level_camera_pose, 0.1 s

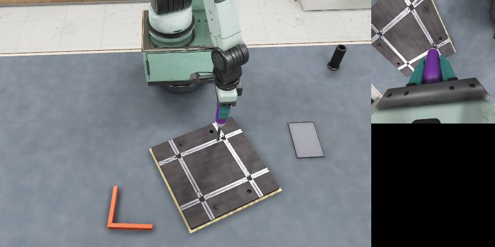R 113 881 686, 0 100 0, -9 0 100, 34. Camera 1071, 0 81 58, 100 0 0
R528720421500600500491500600034

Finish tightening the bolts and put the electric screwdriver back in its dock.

R528721421500600500491500600025
